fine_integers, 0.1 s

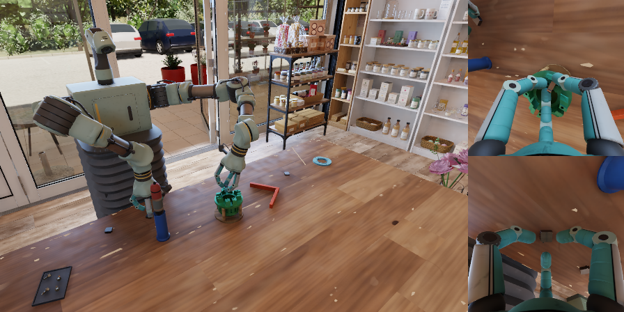R 373 -13 788, 1 0 -100, 21 -98 0, 37, tips 0 -26 132, 23 13 133, -24 14 132. L 500 246 868, -20 -29 -93, -53 83 -15, 14, tips 0 20 146, 6 -4 141, -17 -9 146. Base. Camera 1252 -254 1460, -72 52 -46, 59 81 -1
37284,-1312,78800,-31225,-3337,-132,3735,0,-2641,13228,2289,1304,13252,-2361,1366,13231,50004,24588,86804,7654,-27393,3348,1441,0,1998,14625,554,-351,14099,-1663,-932,14643,0,0,0

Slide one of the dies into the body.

37275,-1288,78798,-31230,-3341,-132,3720,0,-2580,13236,2302,1304,13245,-2375,1365,13223,50036,24679,86240,7661,-27438,3367,55,0,1179,14247,572,-299,14058,-837,182,14028,1,2,0
